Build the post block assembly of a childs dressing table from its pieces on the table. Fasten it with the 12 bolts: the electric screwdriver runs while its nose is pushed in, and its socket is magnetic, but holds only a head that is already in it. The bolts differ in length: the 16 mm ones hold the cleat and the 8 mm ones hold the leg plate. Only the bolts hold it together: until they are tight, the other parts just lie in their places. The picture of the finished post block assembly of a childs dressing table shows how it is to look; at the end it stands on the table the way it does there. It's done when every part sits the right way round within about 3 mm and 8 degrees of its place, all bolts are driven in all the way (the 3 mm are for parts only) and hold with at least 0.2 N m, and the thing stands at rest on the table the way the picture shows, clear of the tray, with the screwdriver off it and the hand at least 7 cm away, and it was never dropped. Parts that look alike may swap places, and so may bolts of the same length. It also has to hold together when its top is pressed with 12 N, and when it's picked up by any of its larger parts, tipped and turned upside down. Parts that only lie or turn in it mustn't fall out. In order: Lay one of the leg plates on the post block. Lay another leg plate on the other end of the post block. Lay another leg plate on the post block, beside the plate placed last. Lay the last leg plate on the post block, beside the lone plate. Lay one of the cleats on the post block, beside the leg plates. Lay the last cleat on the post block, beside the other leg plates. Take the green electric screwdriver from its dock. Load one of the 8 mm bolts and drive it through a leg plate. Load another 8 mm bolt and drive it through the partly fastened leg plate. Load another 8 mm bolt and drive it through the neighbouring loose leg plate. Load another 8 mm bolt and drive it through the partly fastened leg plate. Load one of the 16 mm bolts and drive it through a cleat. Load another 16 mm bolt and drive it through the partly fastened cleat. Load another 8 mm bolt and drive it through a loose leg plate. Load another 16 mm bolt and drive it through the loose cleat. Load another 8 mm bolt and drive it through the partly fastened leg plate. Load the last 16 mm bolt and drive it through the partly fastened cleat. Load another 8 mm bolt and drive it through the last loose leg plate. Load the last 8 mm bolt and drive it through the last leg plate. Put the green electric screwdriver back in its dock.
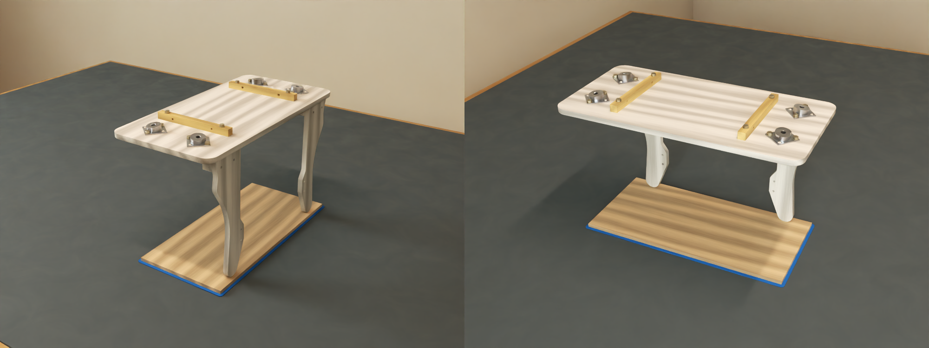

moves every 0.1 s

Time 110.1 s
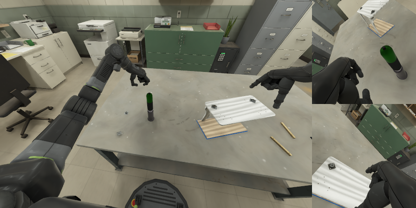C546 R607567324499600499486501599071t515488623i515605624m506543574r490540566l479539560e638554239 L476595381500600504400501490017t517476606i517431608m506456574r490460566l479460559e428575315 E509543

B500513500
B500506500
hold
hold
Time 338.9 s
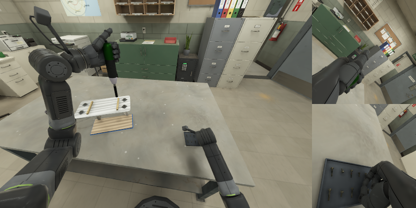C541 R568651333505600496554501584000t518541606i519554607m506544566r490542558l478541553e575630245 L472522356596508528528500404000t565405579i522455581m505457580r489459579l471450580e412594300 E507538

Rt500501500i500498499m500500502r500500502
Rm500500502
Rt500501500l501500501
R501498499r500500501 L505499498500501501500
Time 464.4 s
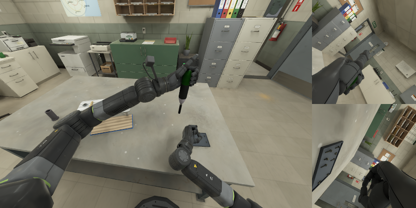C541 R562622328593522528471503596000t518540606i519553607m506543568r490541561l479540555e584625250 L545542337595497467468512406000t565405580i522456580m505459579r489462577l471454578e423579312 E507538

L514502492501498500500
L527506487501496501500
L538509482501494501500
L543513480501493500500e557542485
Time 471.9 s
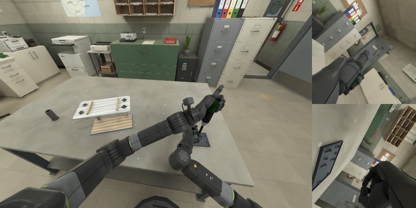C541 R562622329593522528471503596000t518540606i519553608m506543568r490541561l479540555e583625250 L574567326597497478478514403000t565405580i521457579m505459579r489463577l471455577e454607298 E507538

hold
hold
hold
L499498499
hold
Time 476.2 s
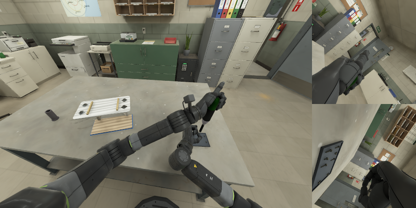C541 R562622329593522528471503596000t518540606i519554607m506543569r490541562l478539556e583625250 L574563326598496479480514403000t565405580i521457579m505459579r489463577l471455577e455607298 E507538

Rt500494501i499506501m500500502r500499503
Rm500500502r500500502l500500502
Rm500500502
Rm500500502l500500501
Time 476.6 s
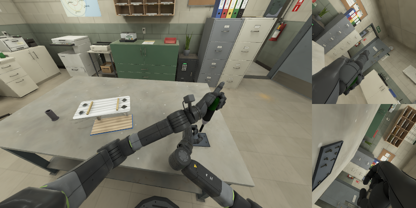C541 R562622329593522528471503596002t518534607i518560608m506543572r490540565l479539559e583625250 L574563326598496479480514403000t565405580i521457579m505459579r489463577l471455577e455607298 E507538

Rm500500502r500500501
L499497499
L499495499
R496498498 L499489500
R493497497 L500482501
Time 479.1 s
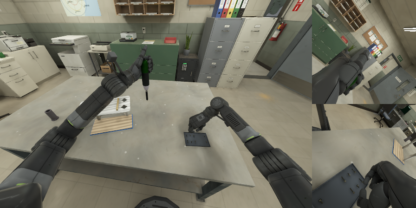C541 R565639346503600504404504471003t518534607i518560608m507543574r490540566l479539560e598592281 L503540371597496522522515404000t565405580i521457579m505459579r489463577l471455577e405588299 E507538

R500517502493491499500 L446499525500491501500e473488487
R501514499497496499500 L447498524500491501500
R501508499 L449498524500491501500e478486489
L450499524500491501500
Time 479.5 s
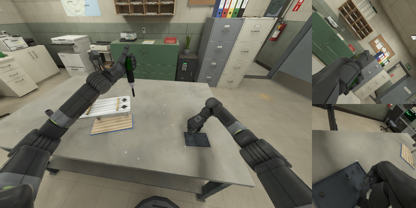C541 R565646348503600495409501459003t518534607i518560608m507543574r490540566l479539560e591590286 L479540383594496535535514407000t565405580i521457579m505459579r489463577l471455577e396584294 E507538

R501500499 L454501523500492501500
L463504518500493501500
L477509511
L489512505500498501500
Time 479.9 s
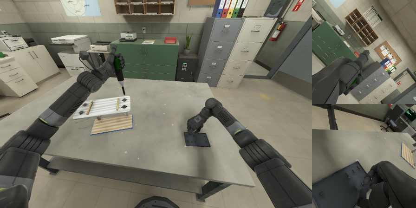C541 R565646348503600495409501459003t518534607i518560608m507543574r490540566l479539560e591591286 L464542391590496543543515411000t565405580i521457579m505459579r489463577l471455577e391581290 E507538

L496512501
L500509499500499500500
L501505498
L502501498
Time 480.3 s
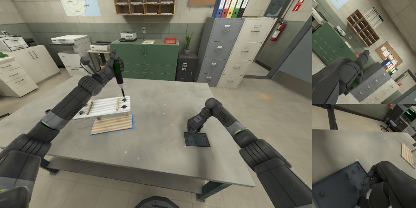C541 R565646348503600495409501460003t518534607i518560608m507543574r490540566l479539560e591591286 L463547392590496544544514411000t565405580i521457579m505459579r489463577l471455577e392584289 E507538

hold
hold
hold
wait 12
L502498497
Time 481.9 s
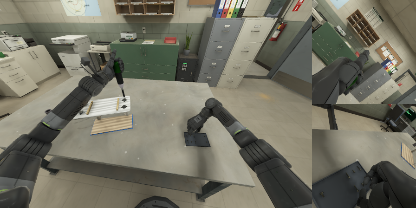C541 R565646348503600495409501460003t518534607i518560608m507543574r490540566l479539560e591591286 L463547392590495544544515411000t565405580i521457579m505459579r489463577l471455577e392585289 E507538

L502498496
L502499496
L502501497
hold
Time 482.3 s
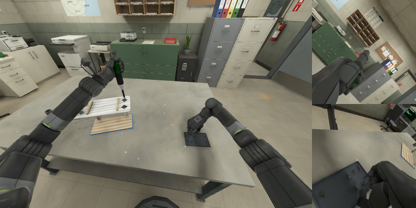C541 R565646348503600495409501460003t518534607i518560608m507543574r490540566l479539560e591591286 L463548391590495544544514411000t565405580i521457579m505459579r489463577l471455577e392585289 E507538

L501501498
Le498496500
L501500499
L501499500
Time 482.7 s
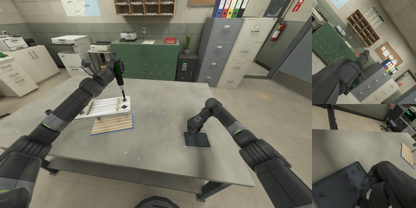C541 R565647348503600495409501460003t518534607i518560608m507543574r490540566l479539560e591591287 L463549391590495544544515411000t565405580i521457579m505459579r489463577l471455577e392586288 E507538

hold
L500499499
L500499499
hold
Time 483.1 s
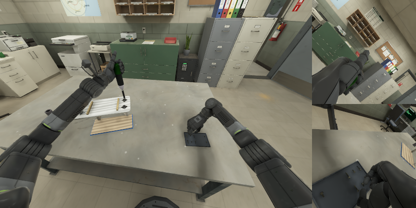C541 R565647348503600495409501460003t518534607i518560608m507543574r490540566l479539560e591591286 L463549392590495544544514411000t565405580i521457579m505459579r489463577l471455577e392586288 E507538

L501498499
L501498498
L501499498
hold
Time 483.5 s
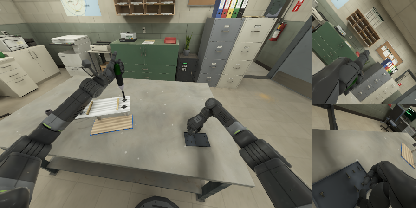C541 R565647348503600495409501460003t518534607i518560608m507543574r490540566l479539560e591591286 L462550392590495544544514411000t565405580i521457579m505459579r489463577l471455577e392586288 E507538

L502499498
L502500498
L502502498
L501501498
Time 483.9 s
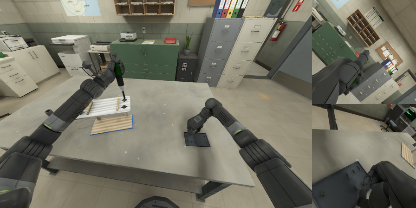C541 R565647348503600495409501460003t518534607i518560608m507543574r490540566l479539560e591591286 L463550392590495544544515411000t565405580i521457579m505459579r489463577l471455577e392586288 E507538

L501501498
L501498499
hold
hold
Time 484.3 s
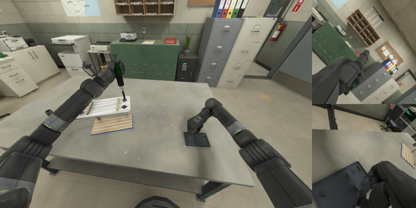C541 R565647348503600495409501460003t518534607i518560608m507543574r490540566l479539560e591591287 L463550392590496544544515411000t565405580i521457579m505459579r489463577l471455577e392586288 E507538

hold
hold
hold
hold
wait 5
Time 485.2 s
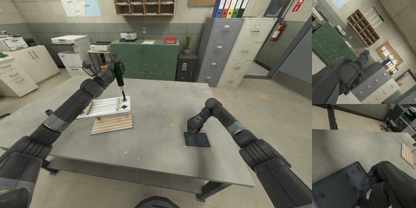C541 R565647348503600495409501460003t518534607i518560608m507543574r490540566l479539560e591591287 L463550392590496544544514411000t565405580i521457579m505459579r489463577l471455577e392586288 E507538

hold
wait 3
L501501498
L502503498
L503504499
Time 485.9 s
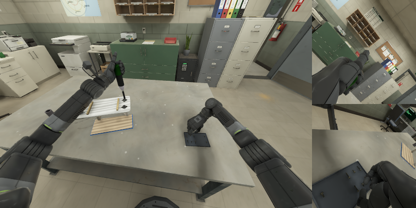C541 R565647348503600495409501460003t518534607i518560608m507543574r490540566l479539560e591591287 L463551392590496544544515411000t565405580i521457579m505459579r489463577l471455577e392587288 E507538

L503505500
L502505500
L502505500
hold
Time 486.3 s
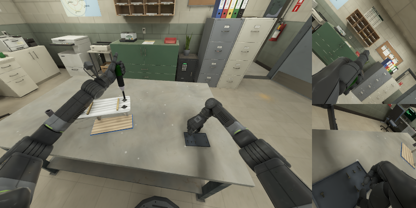C541 R565647348503600495409501460003t518534607i518560608m507543574r490540566l479539560e591591287 L464551392590497544544516411000t565405580i521457579m505459579r489463577l471455577e392587289 E507538

L501505501
L501505501
hold
hold
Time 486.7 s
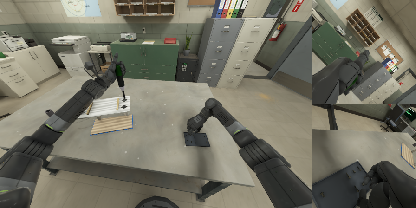C541 R565647348503600495409501460003t518534607i518560608m507543574r490540566l479539560e591591287 L464552392590497544544516411000t565405580i521457579m505459579r489463577l471455577e392587289 E507538

L501504500
hold
hold
hold
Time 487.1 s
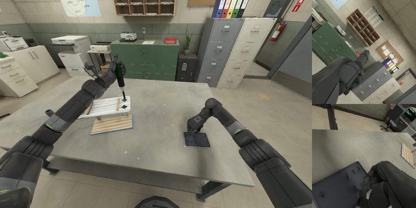C541 R565647348503600495409501460003t518534607i518560608m507543574r490540566l479539560e591591287 L464552392590497544544516411000t565405580i521457579m505459579r489463577l471455577e392587289 E507538

L501504500e514521499
L501505500
hold
hold
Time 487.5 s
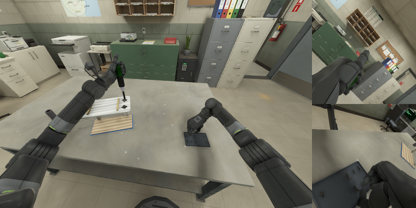C541 R565647348503600495409501460003t518534607i518560608m507543574r490540566l479539560e591591287 L464552392590497544544516411000t565405580i521457579m505459579r489463577l471455577e395591289 E507538

L500505500
hold
hold
L500506500
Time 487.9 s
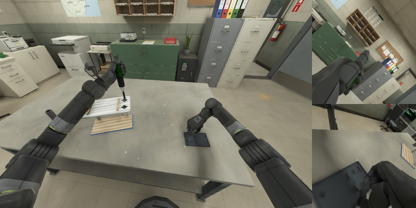C541 R565647348503600495409501460003t518534607i518560608m507543574r490540566l479539560e591591287 L464552392590497544544516411000t565405580i521457579m505459579r489463577l471455577e395591289 E507538

hold
hold
hold
hold
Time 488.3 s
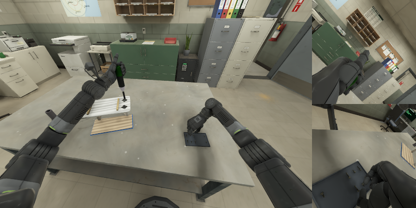C541 R565647348503600495409501460003t518534607i518560608m507543574r490540566l479539560e591591287 L464552392590497544544516411000t565405580i521457579m505459579r489463577l471455577e395591289 E507538

hold
hold
hold
hold
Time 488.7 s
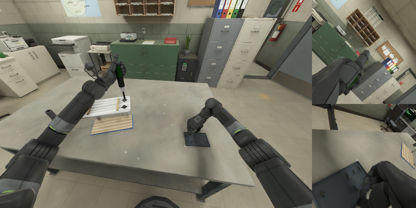C541 R565647348503600496409501460003t518534607i518560608m507543574r490540566l479539560e591591287 L464553392590497544544516411000t565405580i522457579m505459579r489463577l471455577e395591289 E507538

hold
L501506500
hold
hold
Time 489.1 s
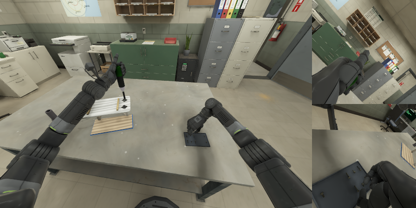C541 R565647348503600495409501460003t518534607i518560608m507543574r490540566l479539560e591591287 L464553392590497544544516412000t565405580i522456579m505459579r489463577l471455577e395592289 E507538

hold
hold
hold
hold
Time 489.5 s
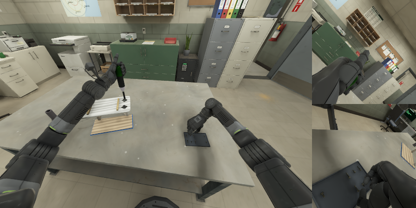C541 R565647348503600495409501460003t518534607i518560608m507543574r490540566l479539560e591591287 L464553392590497544544516411000t565405580i522456579m505459579r489463577l471455577e395591289 E507538

hold
hold
hold
hold
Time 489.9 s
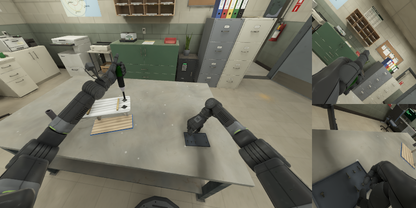C541 R565647348503600495409501460003t518534607i518560608m507543574r490540566l479539560e591591287 L464553392590497544544516411000t565405580i522456579m505459579r489463577l471455577e395591289 E507538

hold
hold
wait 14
Rt500498500i500503500 L500505500
R500495499t499492500i499508500 L499503500
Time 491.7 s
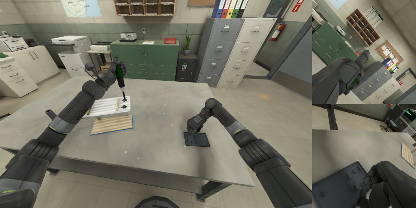C541 R565647348503600495409501460003t518534607i518560608m507543574r490540566l479539560e591591287 L464553392590497544544516411000t565405580i522456579m505459579r489463577l471455577e395591289 E507538

R500491499500502500500t499488500i498513499 L498500499
R501488498501507500500t498484502i498516500 L497497499
R501487496501514500500t497486508i498517509 L497496498
R503490493501523500500t498485514i499515516 L498495498
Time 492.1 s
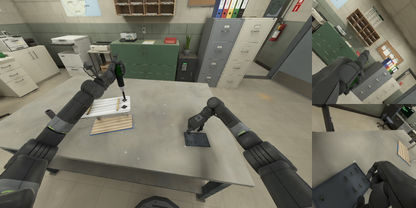C541 R565643347503600496405502468030t516516610i516580611m506543574r490540566l479539560e595592284 L463551392590497544544515411000t565405580i522457579m505459579r489463577l471455577e395591288 E507538

R503494491502530500500t500488513 L499495498
R504497489502536500500i500503506 L500493498
R504498489502538500500 L500490498
R503498490501538498500 L501484497500500501500
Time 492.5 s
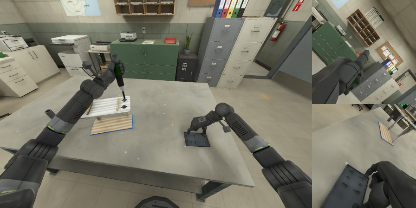C541 R567641342502600497401503513046t515505623i515589624m506543574r490540566l479539560e606598269 L463550392590495544544514411000t565405580i522457579m505459579r489463577l471455577e395590288 E507538

R503499491499537496500 L501481498
R502500492496537494500 L501480499
R502500492495536493500 L500481499
R502500493494535493500 L500487499
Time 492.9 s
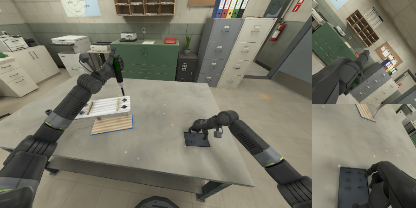C541 R567641338507599491420511559046t516505623i515589624m506543574r490540566l479539560e612600261 L463543392590496544544514411000t565405580i522457579m505459579r489463577l471455577e394587291 E507538

R502499493494532493500
R502499494495525494500
R501499496497517496500
R501502497498509498500
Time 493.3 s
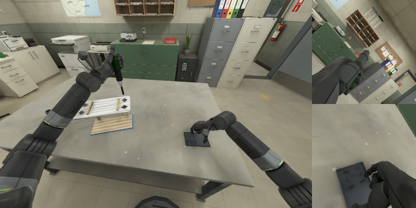C541 R567641334510598482446521582046t516505623i515589624m506543574r490540566l479539560e612601260 L463542392590496544544514411000t565405580i522457579m505459579r489463577l471455577e394586291 E507538

R500504498
R500508498
R500509499
R501508499
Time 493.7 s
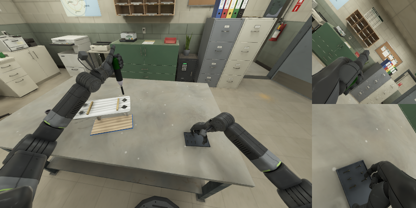C541 R567643334510598480449522583046t516505623i515589624m506543574r490540566l479539560e611602259 L463542392590496544544514411000t565405580i522457579m505459579r489463577l471455577e394586291 E507538

R502505499
R503503499
R505501499
R507499500
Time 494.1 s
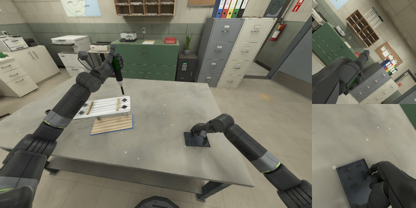C541 R568645334510598481448522583046t516505623i515589624m506543574r490540566l479539560e611602259 L463542392590496544544514411000t565405580i522457579m505459579r489463577l471455577e394586291 E507538

R507499500
R506499499
R504499499
R502497499
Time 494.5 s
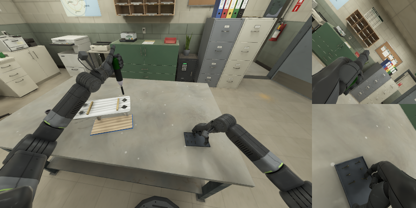C541 R570645334510598481448522583046t516505623i515589624m506543574r490540566l479539560e612602258 L463542392590496544544514411000t565405580i522457579m505459579r489463577l471455577e394586291 E507538

R500495499
R499490499
R499487500501499500500
R499488503502495502500
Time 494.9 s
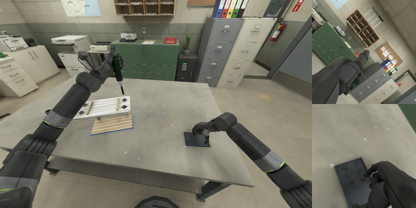C541 R570642334510598481448521583046t516505623i515589624m506543574r490540566l479539560e613601259 L463542392590496544544514411000t565405580i522457579m505459579r489463577l471455577e394586291 E507538

R499494507504489505500t500501499i500498496
R498504512506482509500t500506493i500492487
R498511516508478511500t500512484i501489484
R498512515508480510500t500511486i501490489
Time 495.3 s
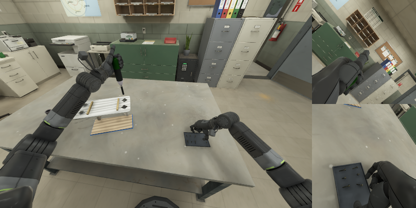C541 R569644340504599489430510571034t516512615i515579612m506543574r490540566l479539560e612601260 L463542392590496544544514411000t565405580i522457579m505459579r489463577l471455577e394586291 E507538

R498508511507485508500t501509491i502490496
R499504505504492504500t501508497i501490499 L501497498
R500501501t502511499i502488500
Rt501509500i501495500
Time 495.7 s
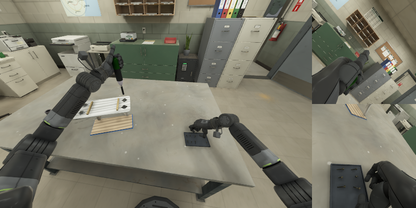C541 R569647343498600496421501561015t517524607i517566608m507543574r490540566l479539560e610602260 L463542392590496544544514411000t565405580i522457579m505459579r489463577l471455577e395586291 E507538

Ri501495500
Rt500505500i500496500
Rt499498499i500497499
Rt500503497i501491496m500500498r500501498l500500498
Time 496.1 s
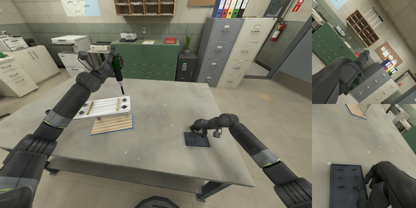C541 R569647344498600496421501561006t517531607i518561608m507543574r490540566l479539560e610602261 L463542392590496544544514411000t565405580i521457579m505459579r489463577l471455577e395586291 E507538

Rt501511494i503485492m500500497r500500497
Rt502517492i503484490m500500497r500500497l501500497
Rt502512495i502493496m500500497r500500497l501501497
Rt500496503i498510505m500500502r500500502l500500502
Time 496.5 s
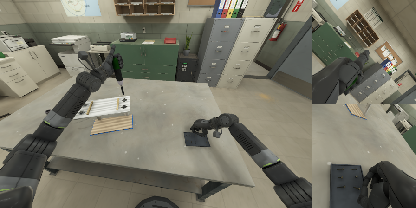C541 R569647344498600496421501561000t518539602i520551603m507543570r490540563l479539556e610602261 L463542392590496544544514411000t565405580i522457579m505459579r489463577l471455577e395586291 E507538

Rt500495504m500500504r500500502l500500502
Rm500500502r500500502
Rm500500502r500500502l500500501
hold
Rr500500501l500500501
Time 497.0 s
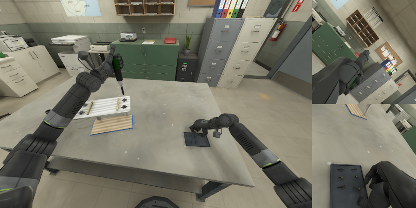C541 R569647343498600496421501561002t518534606i518560607m507543574r490540566l479539559e610602261 L463542392590496544544514411000t565405580i522457579m505459579r489463577l471455577e395586291 E507538

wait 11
R500499499500499501500
R500501499
R499504498500497500500
R497508497500496500500
